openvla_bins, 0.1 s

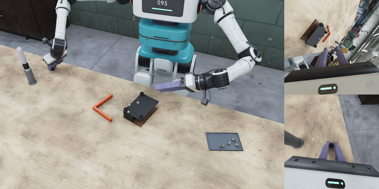R -548 -166 1493, -44 35 82, 62 -54 57, 22. L 78 -27 1075, -87 12 47, -48 -16 -86, 36. Base. Camera 918, -1 -73 -68

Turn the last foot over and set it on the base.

128 125 126 128 128 128 1 128 128 128 128 128 128 72 128 128 128
